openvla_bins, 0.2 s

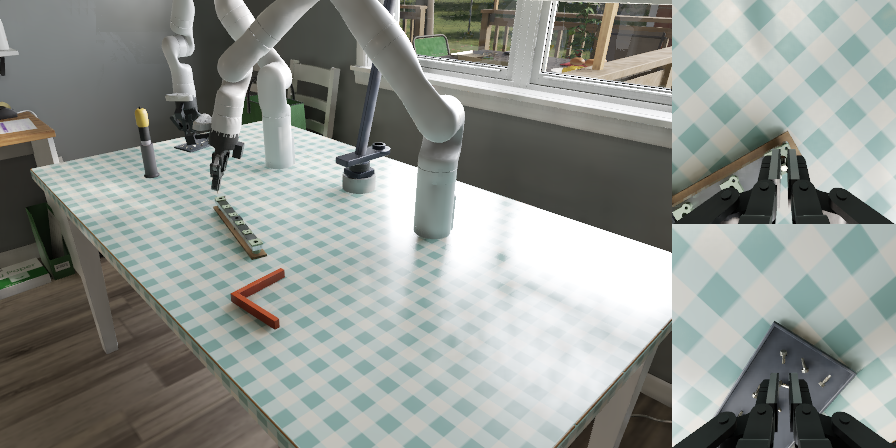R -534 -327 1860, 1 89 45, -100 -2 5, 8. L -319 -116 1361, -25 87 44, 4 -44 90, 5. Camera 1339, -1 -90 -44

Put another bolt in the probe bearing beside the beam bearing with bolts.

128 132 128 137 126 127 27 126 129 129 128 128 128 0
